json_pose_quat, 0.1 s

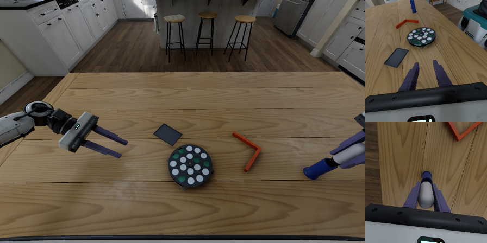R 338 -499 137, 0 -1 -100, 100 1 0, 33. L 401 228 87, -15 -81 -57, -98 18 0, 42. Base. Head 0 50. Camera 146 1 547, 64 0 -77, 0 -100 0
{"right": {"position": [0.338, -0.499, 0.137], "rotation": [0.004, 0.705, 0.709, -0.002], "gripper": 0.033}, "left": {"position": [0.401, 0.228, 0.087], "rotation": [0.355, 0.568, -0.681, 0.297], "gripper": 0.042}, "base": [0.000, 0.000, 0.000], "head": [0.000, 0.873]}

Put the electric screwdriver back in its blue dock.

{"right": {"position": [0.339, -0.499, 0.129], "rotation": [0.001, 0.705, 0.709, 0.000], "gripper": 0.000}, "left": {"rotation": [0.355, 0.568, -0.681, 0.296]}}
